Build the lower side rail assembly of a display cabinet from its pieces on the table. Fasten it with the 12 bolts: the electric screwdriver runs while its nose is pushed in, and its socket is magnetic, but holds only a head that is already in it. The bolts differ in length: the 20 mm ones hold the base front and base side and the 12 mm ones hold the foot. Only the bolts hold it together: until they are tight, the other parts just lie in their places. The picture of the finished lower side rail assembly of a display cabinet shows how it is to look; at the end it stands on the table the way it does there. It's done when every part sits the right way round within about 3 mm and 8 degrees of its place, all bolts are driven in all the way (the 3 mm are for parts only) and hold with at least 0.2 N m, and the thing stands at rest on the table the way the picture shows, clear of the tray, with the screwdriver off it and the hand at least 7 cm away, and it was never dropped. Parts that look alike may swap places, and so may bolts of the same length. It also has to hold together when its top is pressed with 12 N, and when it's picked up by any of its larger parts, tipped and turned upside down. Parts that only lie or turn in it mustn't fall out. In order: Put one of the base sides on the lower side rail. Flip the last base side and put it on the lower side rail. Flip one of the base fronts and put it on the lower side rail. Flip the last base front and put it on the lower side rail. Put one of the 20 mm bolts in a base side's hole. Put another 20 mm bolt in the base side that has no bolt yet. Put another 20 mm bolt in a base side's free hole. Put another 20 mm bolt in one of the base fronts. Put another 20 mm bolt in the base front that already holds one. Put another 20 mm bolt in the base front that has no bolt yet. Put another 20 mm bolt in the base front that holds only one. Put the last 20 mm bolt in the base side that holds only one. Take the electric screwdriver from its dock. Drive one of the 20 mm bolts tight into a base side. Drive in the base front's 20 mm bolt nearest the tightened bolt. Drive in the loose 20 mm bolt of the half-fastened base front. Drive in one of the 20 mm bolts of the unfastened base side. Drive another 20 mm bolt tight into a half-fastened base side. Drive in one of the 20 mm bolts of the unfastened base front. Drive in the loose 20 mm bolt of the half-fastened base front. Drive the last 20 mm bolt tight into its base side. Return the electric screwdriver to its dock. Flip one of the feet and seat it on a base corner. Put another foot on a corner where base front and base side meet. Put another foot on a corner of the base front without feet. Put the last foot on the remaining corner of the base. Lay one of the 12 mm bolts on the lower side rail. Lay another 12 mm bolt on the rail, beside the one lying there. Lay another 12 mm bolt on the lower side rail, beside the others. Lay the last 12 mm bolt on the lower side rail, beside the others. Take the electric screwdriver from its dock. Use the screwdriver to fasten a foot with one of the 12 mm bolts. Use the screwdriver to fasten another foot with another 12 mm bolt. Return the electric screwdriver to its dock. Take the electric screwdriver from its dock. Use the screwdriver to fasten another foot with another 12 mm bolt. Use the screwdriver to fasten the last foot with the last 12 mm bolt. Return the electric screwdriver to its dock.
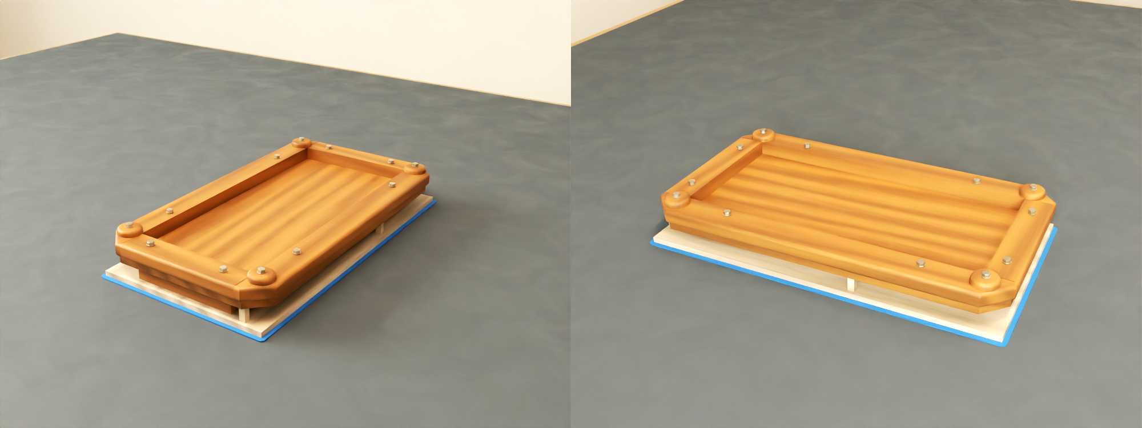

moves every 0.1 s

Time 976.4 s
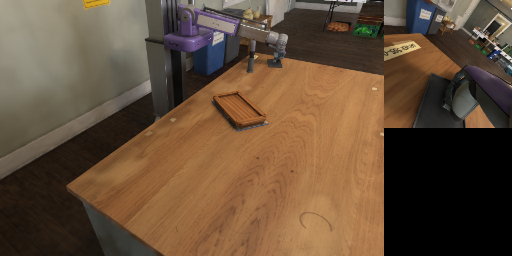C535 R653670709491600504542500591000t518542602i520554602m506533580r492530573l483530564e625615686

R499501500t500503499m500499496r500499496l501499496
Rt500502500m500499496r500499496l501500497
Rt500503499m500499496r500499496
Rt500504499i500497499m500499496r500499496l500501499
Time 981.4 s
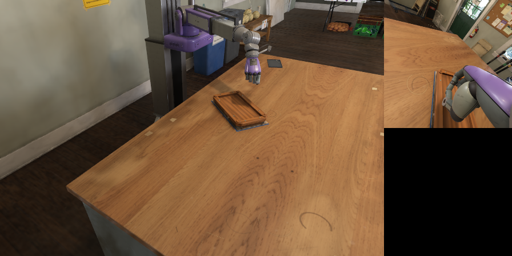C535 R579638542511599499485501401000t518543602i520554603m507532570r492529564l483531556e562586594

R485533468499516500500
R492520482499510501500
R498507495
R500501501
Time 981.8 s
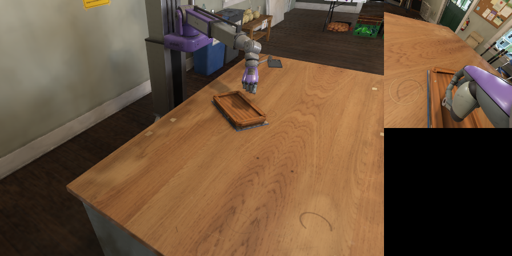C535 R576645535511599498474500404000t518543602i520554603m507532570r492529564l483531556e563594587

Rt501505496
hold
R498504495500502500500i500497499
R493517483500508500500
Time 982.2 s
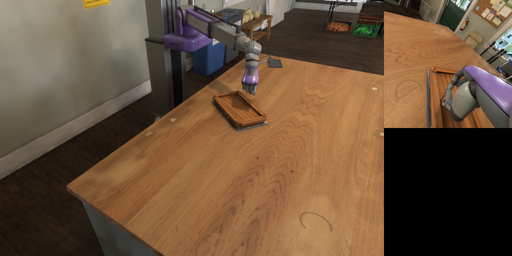C535 R576646534510599497471500404000t518544602i520554603m507532570r492529564l483531556e563594586

R488529472500514501500
R487532470500515501500
R488528475499513500500
R492520485499508500500
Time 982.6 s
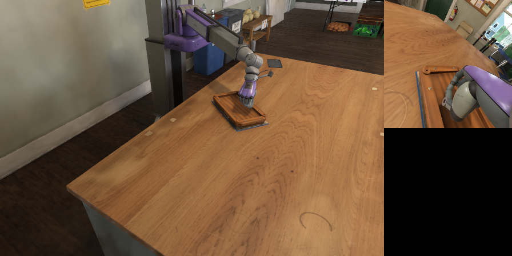C535 R571659523509599495454500411000t518544602i520554603m507532570r492529564l483531556e565605575

R496514493499504500500
R498511498
R499508500
hold
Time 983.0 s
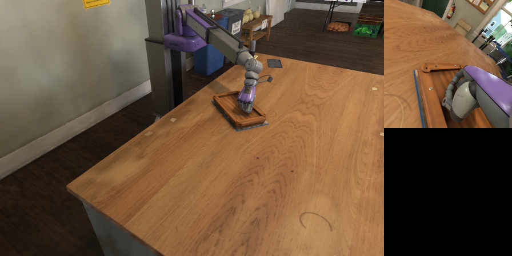C535 R570664521509599495452500412000t518544602i520554603m507532570r492529564l483531556e565610573

R500500501
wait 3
Rt500503498i500498499r500500499
Rt500501500i500499500r500500499l500500501
Rt500499500i500501500r499500500l499500500
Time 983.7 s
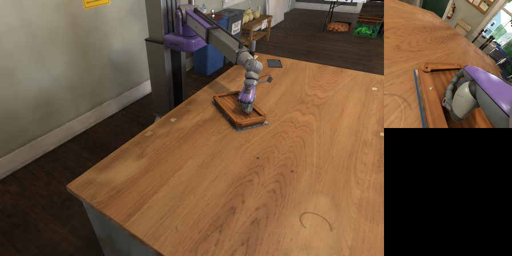C535 R570664521509599495452500412000t518543603i519554603m507532570r492529564l483531556e565610573

Rr499500500l501500500
Rt500498500i500502500r500501500l501500500
Rt500496501i499503501m500500503r500500502l501500502
Ri499503501r500500504l500499504
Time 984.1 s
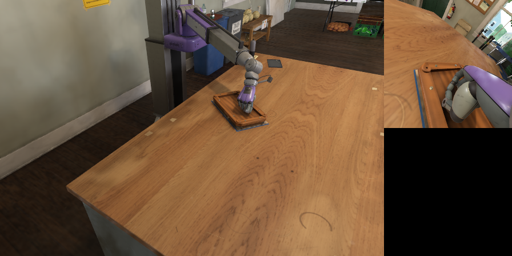C535 R570664521509599495452500412000t518541603i519556603m507532570r492529565l483531557e565610573

Rm500502510r500499506l500500509
Rt500497500i500502500m500502507r500502508l500500506
Rt500496501i500502500m500501505r500502507l500502508
Rm500501503r500502505l500502506
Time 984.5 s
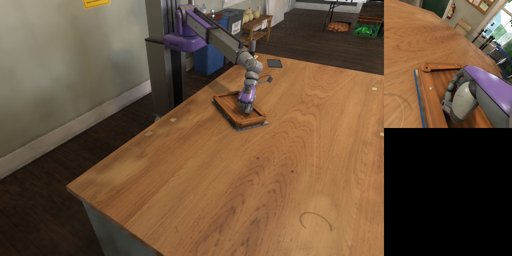C535 R570664521509599495452500412000t518537603i519559604m507534579r492530574l482531565e565610573

Rm500501503l500501503
Rt500498500i500501500m500501503r500501502l500501502
R500498501t500498500m500501503l500501502
R500496501t500497500m500501503l500501503
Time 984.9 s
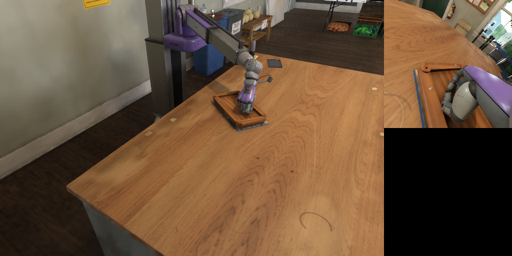C535 R570663521509599495452500412000t517536603i519561604m507535582r492531577l482532569e565610573

R500494501m499501503l500500502
R500490500m499501503
R500487500t501498501m500501503
R500487501t500500501m500501502
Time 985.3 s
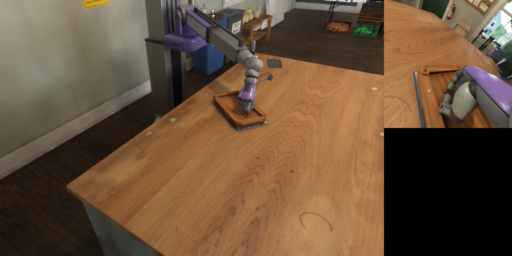C535 R570660521509599495452500412000t518534604i519561604m506536586r492531578l482532570e565607573

R499493501t500501500
hold
hold
hold
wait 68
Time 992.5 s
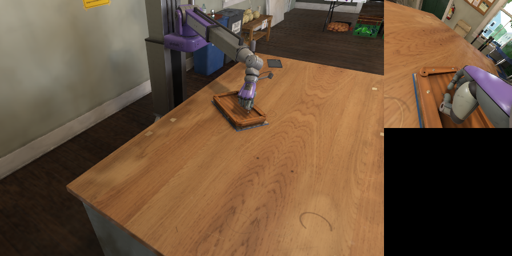C535 R570659521509599495452500412000t518535604i519561604m506536587r492531578l482532570e565606573

R501491503t500501500i500499500
R502481507t500504498i500496498m500499498r500499498l501500499
R508477519500498500500t501508496i501493496m500498496r500499496l501499496
R515481534500496500500t500500501i500500501m500500501r499500500l500500501
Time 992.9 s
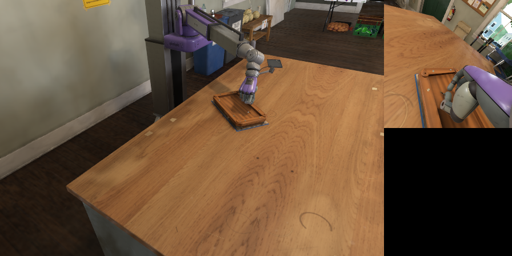C535 R573652526509599495454500411000t518540601i519556602m506535584r492531576l482531568e566601576

R520486544500496499500i500503502m500501502l500501502
R522489547500497498500i499504502r500501502
R522489548500499498500
R522489549500501498500
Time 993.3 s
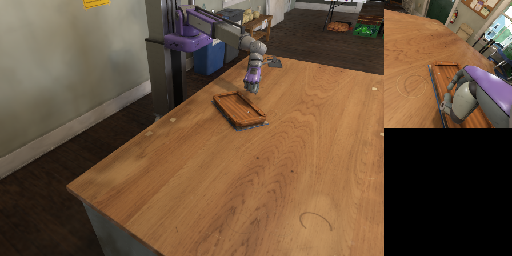C535 R582648546511599494457500410000t518536604i519560604m506536587r491532578l482532570e571597594

R521488548501502497500
R522489548501502497500
R522491547501501498500
R523494547501501498500
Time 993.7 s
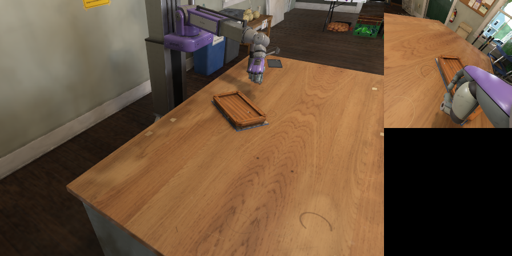C535 R591644565514599494455501411000t518536604i519560604m506536587r492532578l482532570e577593612

R522496547502501498500
R523498548502501498500
R523499548502501498500
R524499549
